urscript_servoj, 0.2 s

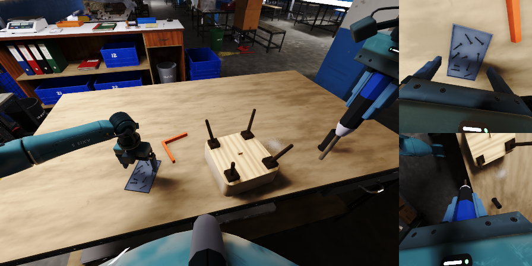R joints 113 63 -85 106 -72 112 -54, 399 -312 389, 0 0 -100, 99 17 0, 31. L joints 64 47 -82 93 -109 80 41, 474 240 56, 1 0 -100, -11 -99 0, 106. Torso joints 403. Base. Head 2 43. Camera 112 3 576, 73 3 -68, 4 -100 0
servoj([1.9801, 1.1080, -1.4893, 1.8442, -1.2598, 1.9472, -0.9403]) # right
rq_move(182) # right
servoj([1.1192, 0.8133, -1.4283, 1.6222, -1.8952, 1.3989, 0.7071]) # left
rq_move(9) # left
set_torso([0.403])
set_base([0.000, 0.000, 0.0000])
set_head([0.0357, 0.7520])

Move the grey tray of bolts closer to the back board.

servoj([1.9821, 1.1069, -1.4880, 1.8432, -1.2581, 1.9495, -0.9393]) # right
rq_move(254) # right
servoj([1.1204, 0.8151, -1.4333, 1.6203, -1.8937, 1.3936, 0.6439]) # left
rq_move(101) # left
set_base([0.000, 0.000, -0.0005])
set_head([0.0386, 0.7517])
